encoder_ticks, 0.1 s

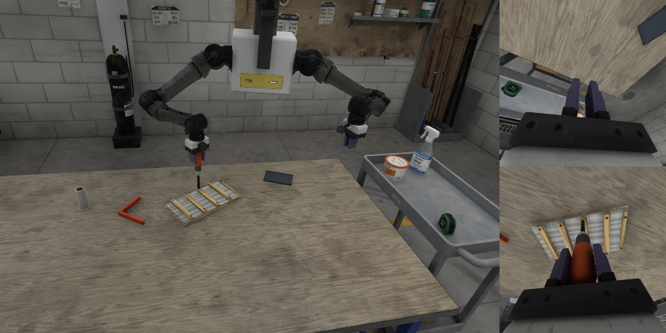R joints 26 54 -45 121 56 -95 9, 395 -285 196, 1 1 -100, -67 74 0, 35. L joints 41 61 -36 115 73 -106 159, 448 370 334, 0 0 -100, -88 -47 0, 14. Torso joints 461. Base. Camera 1647 -128 969, -84 5 -54, 2 100 6
2349,2659,1534,3420,2685,968,2145,35,2515,2742,1633,3353,2884,838,3852,14,461,0,0,2048

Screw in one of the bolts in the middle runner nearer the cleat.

2346,2658,1530,3415,2682,969,2144,0,2515,2743,1634,3354,2885,838,3852,14,460,0,0,2048
